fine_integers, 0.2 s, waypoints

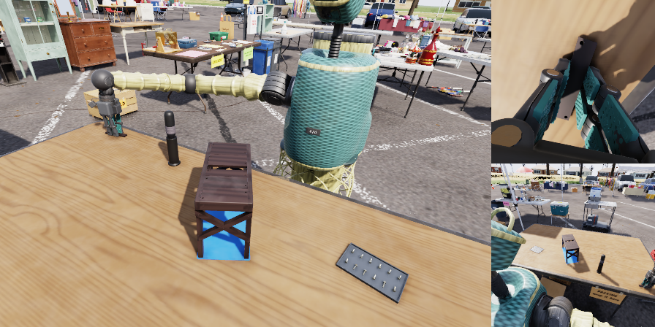R 501 -850 20, 0 0 -100, -98 -19 0, 19. Base. Camera 1244 162 564, -77 -36 -53, -45 89 5
50115,-84963,1987,24258,-19948,-52,1894,0,0,0

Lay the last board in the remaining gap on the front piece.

50276,-84769,2768,24261,-19938,-29,4,0,6,0
